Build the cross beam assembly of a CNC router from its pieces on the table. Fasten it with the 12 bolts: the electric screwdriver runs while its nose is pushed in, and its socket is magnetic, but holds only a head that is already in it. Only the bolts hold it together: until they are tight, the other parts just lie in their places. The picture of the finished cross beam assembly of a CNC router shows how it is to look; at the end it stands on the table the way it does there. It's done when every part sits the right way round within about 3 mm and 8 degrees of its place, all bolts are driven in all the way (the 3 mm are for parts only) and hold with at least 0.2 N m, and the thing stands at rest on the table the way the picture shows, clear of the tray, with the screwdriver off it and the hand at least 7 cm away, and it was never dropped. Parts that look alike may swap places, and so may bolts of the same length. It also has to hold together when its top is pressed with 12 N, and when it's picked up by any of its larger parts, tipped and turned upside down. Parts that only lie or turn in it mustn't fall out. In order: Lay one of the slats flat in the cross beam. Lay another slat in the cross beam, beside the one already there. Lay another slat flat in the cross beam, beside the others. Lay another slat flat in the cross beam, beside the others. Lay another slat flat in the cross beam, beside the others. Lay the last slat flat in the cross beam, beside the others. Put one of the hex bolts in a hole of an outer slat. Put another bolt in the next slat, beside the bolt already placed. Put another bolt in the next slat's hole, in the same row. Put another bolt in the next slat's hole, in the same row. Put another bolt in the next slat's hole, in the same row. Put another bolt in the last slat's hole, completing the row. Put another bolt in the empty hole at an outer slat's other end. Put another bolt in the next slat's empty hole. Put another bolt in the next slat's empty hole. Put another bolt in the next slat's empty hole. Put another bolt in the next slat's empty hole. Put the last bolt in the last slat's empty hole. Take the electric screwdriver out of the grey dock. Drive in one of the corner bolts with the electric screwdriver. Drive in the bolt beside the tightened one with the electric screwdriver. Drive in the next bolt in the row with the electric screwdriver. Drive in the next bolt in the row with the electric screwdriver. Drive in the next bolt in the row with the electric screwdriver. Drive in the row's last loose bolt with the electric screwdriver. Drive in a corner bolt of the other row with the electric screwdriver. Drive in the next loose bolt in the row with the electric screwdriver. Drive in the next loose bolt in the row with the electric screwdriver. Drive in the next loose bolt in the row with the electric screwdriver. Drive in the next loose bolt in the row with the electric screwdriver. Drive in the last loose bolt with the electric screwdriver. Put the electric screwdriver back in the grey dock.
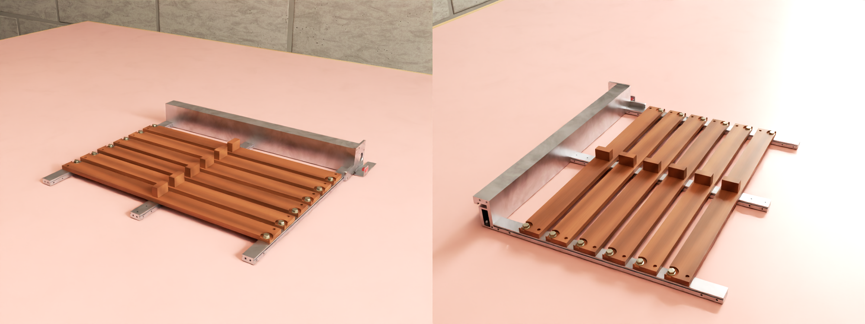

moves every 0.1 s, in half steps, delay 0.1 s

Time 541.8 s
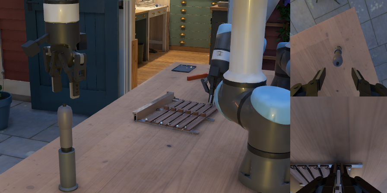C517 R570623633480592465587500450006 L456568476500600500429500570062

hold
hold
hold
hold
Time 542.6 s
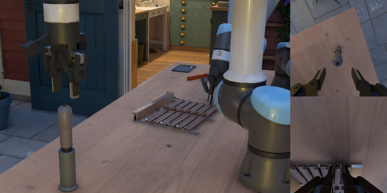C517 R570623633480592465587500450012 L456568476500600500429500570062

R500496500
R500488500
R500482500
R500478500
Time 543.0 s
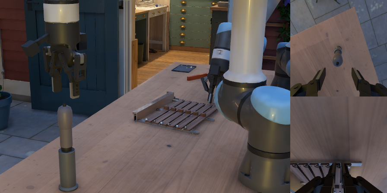C517 R570622633480592465587500450012 L456568476500600500429500570062

R499470512
R499462531504498498500
R496464557506496495500
R494472582510494493500
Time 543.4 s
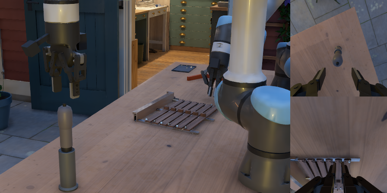C517 R569614639481593467587500451012 L456568476500600500429500570062

R493484598514494491500
R496494604518492491508
R497500605522490490500
R496502608524490489500
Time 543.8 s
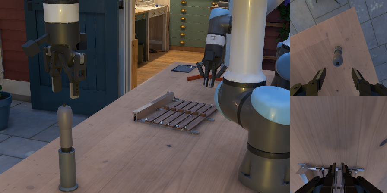C517 R568612658487596475590501456022 L456568476500600500429500570062

R494502609524490489500
R493502607525490488500
R493500607528490489500
R493500607528488489500
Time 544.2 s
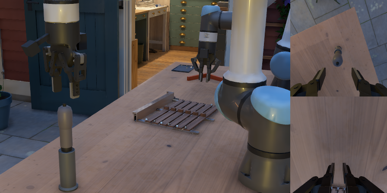C517 R567612681496599491593500463020 L456568476500600500429500570062

R493500607528488489500
R495500606531488490500
R496500608532486492500
R499504606532486492500
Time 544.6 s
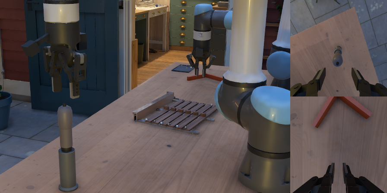C517 R566612704503599510596500471020 L456568476500600500429500570062

R497504607532488492500
R493504607532488494500
R494502609531486494500
R496498610531486494500
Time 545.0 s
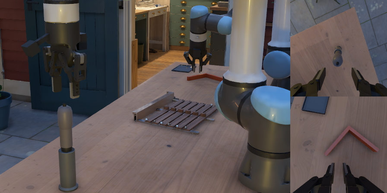C517 R565613727506595531598500481020 L456568476500600500429500570062

R496498610531488496500
R496500608531488496500
R496502608530488497500
R493500607529488500500
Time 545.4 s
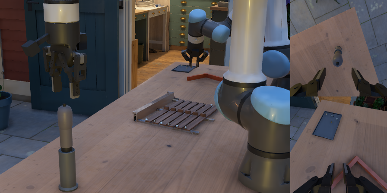C517 R564612753504585553600500492020 L456568476500600500429500570062

R492502605529490500500
R490502606526490499500
R491504604524490500500
R493506598522492501500
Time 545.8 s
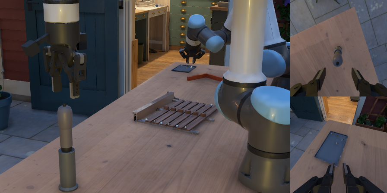C517 R562612773501576565600500498020 L456568476500600500429500570062

R495510588518494500500
R495514578516494501500
R494520558512496501500
R496528539507498501500
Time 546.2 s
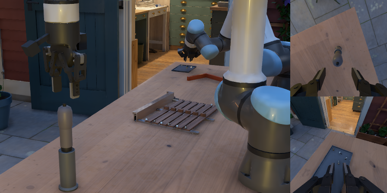C517 R561615792497568574600500503020 L456568476500600500429500570062

R498524523504498500500
R500520509
R499512503
R500506500
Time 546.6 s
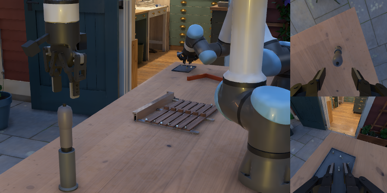C517 R561619795497566575600500504020 L456568476500600500429500570062

hold
hold
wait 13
R500502500501500502490
R500506500
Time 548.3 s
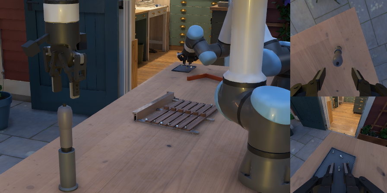C517 R561620795497566575600500504020 L456568476500600500429500570062

R500510500
R500510500
R500508500
R501508502
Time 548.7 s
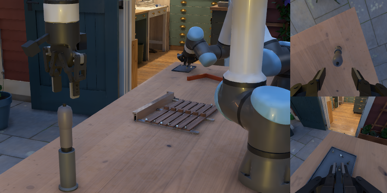C517 R561621795496566575600501504010 L456568476500600500429500570062

R501508502
R501508502
R501506502
R501506502
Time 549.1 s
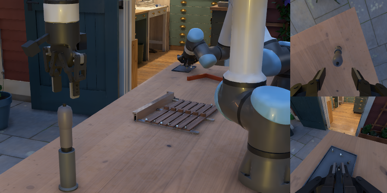C517 R561623796496566575600501504010 L456568476500600500429500570062

R499504503
R498504501
R500504500
R502506499
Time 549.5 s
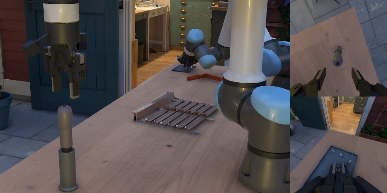C517 R561624796496566575600501504010 L456568476500600500429500570062

hold
R500500500
hold
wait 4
R500500500500500500490
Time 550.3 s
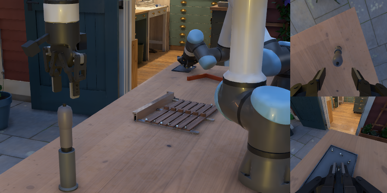C517 R561624796496566575600501504010 L456568476500600500429500570062

hold
hold
hold
hold
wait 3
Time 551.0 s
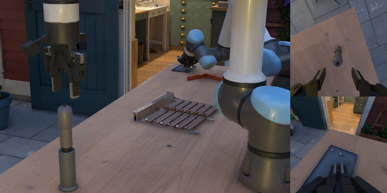C517 R561624796496566575600501504006 L456568476500600500429500570062

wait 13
R500496500
R500488500
R500480500
R500476500499502498500
R499470489497502499500
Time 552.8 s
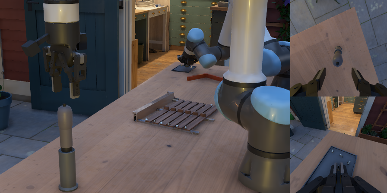C517 R561622796496566575600501504006 L456568476500600500429500570062

R500458471496502500500
R501458440491504500500
R500470411487506500500
R501480394482508500500
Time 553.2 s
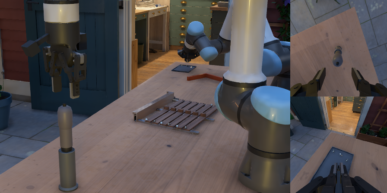C517 R561614789498568573600501502006 L456568476500600500429500570062

R504490390478510499500
R505496389473510499500
R506498387471510500500
R503498388471512500500
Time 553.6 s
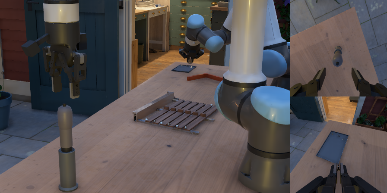C517 R562612766502578563600501496006 L456568476500600500429500570062

R503498388470514501500
R503500388467514505500
R503500388467514505500
R501502389467512505500
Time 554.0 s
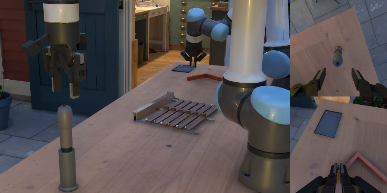C517 R562612741505589545599501486006 L456568476500600500429500570062

R500502387465514505500
R500502387464514508500
R501500389464514508500
R501500389466514507500
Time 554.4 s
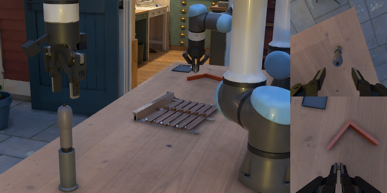C517 R563612717504597522597501476006 L456568476500600500429500570062

R499500390467514509500
R501500389468514511500
R500498387468512511500
R497494386470512512500
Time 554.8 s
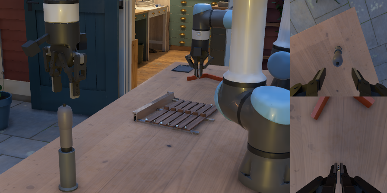C517 R563612693499600500594501466006 L456568476500600500429500570062

R499494390470512512500
R498496393472512511500
R497500391474510510500
R497502391476510511500
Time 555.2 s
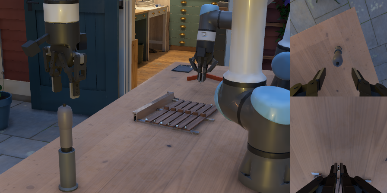C517 R563611669490598480590500457006 L456568476500600500429500570062

R501504394479508512500
R501508404483506510500
R501514418486506507500
R500520434489504505500
